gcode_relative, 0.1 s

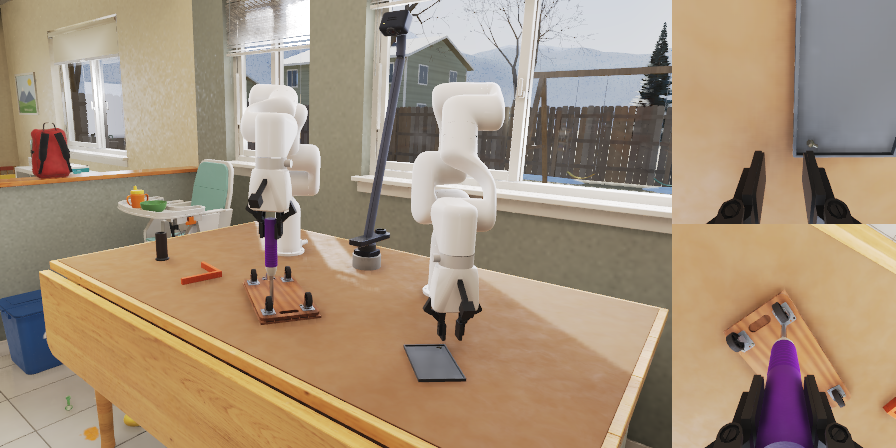R 514 69 233, 2 0 -100, 43 -91 1, 31. L 371 503 49, 0 0 -100, 68 -73 0, 30. Camera 1305 929 500, -76 -62 -21, -64 77 2

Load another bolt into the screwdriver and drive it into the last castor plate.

T1 G91 G1 X-0.3 Y-0.3 Z-1.5 A0.0 B0.0 C0.0 S0.0
